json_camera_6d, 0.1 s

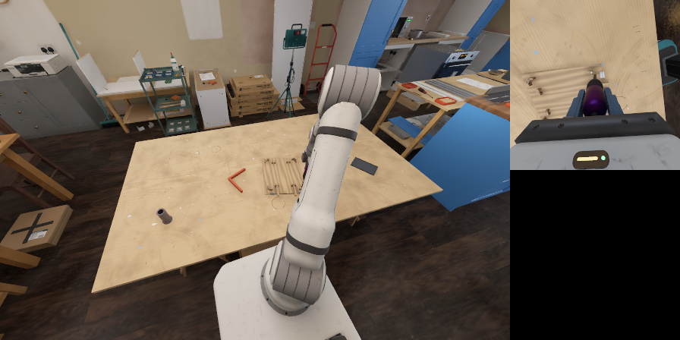R 271 5 873, 2 66 75, -1 75 -66, 35. Base. Head -19 48. Camera 824, 0 -67 -74
{"arm": {"position": [0.271, 0.005, 0.873], "rotation": [1.000, -0.012, -0.022, -0.005, 0.747, -0.664], "gripper": 0.035}, "base": [0.000, 0.000, 0.000], "head": [-0.324, 0.836]}

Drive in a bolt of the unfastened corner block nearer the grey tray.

{"arm": {"position": [0.271, 0.007, 0.874], "rotation": [1.000, -0.013, -0.022, -0.005, 0.745, -0.667], "gripper": 0.000}, "base": [0.000, 0.000, 0.001], "head": [-0.321, 0.836]}
